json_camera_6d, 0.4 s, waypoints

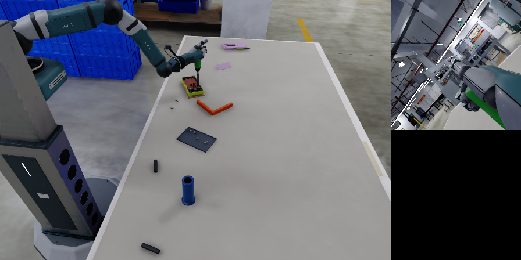R 33 -424 1329, 39 -71 59, 91 19 -37, 0, tips 67 94 79, 22 41 75, 5 40 74. Base. Camera 1551, 0 -75 -66
{"arm": {"position": [0.033, -0.424, 1.329], "rotation": [-0.153, -0.683, -0.714, 0.908, 0.188, -0.374], "gripper": 0.000, "thumb": [0.067, 0.094, 0.079], "index": [0.022, 0.041, 0.075], "middle": [0.005, 0.040, 0.074]}, "base": [0.000, 0.000, 0.000]}

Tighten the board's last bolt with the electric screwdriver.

{"arm": {"position": [0.034, -0.420, 1.333], "rotation": [-0.141, -0.689, -0.711, 0.909, 0.193, -0.368], "gripper": 0.000, "thumb": [0.064, 0.096, 0.079], "index": [0.022, 0.041, 0.069], "middle": [0.005, 0.043, 0.067]}, "base": [0.000, 0.000, 0.000]}
